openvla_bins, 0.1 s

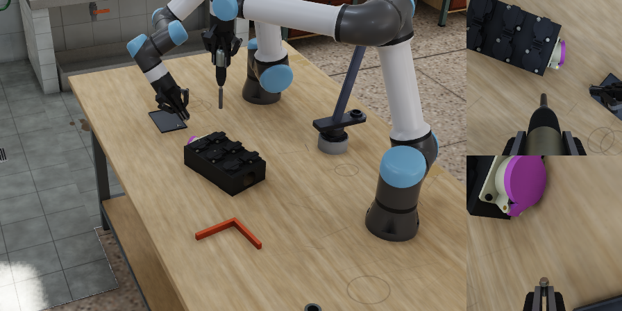R -170 -142 2215, 52 81 28, -83 40 38, 3. L -38 -303 2027, -3 84 54, -89 -27 37, 34. Camera 1946, 2 -83 -55

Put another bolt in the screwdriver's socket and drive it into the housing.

131 129 126 120 121 119 12 128 128 128 128 128 128 72
